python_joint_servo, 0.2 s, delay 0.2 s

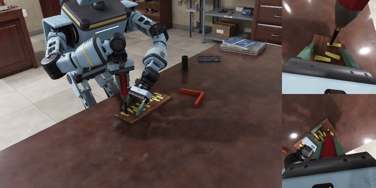R joints 108 38 -66 93 -99 107 -108, 554 -225 180, 0 -1 -100, -35 -94 0, 33. L joints 113 -5 -117 59 -31 24 -64, 554 -198 27, 3 -77 -63, -100 -4 0, 89. Torso joints 373. Base. Camera 1437 -889 731, -66 58 -48, 69 72 -8
right.servo_j([1.884, 0.662, -1.144, 1.615, -1.730, 1.874, -1.891])
right.gripper.move(0.033)
left.servo_j([1.965, -0.086, -2.046, 1.025, -0.545, 0.422, -1.118])
left.gripper.move(0.089)
torso.move(0.373)
base.move(0.000, 0.000, 0.000)

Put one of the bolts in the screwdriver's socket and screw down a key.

right.servo_j([1.939, 0.669, -1.196, 1.610, -1.680, 1.861, -1.881])
right.gripper.move(0.000)
left.servo_j([1.961, -0.089, -2.047, 1.019, -0.544, 0.429, -1.117])
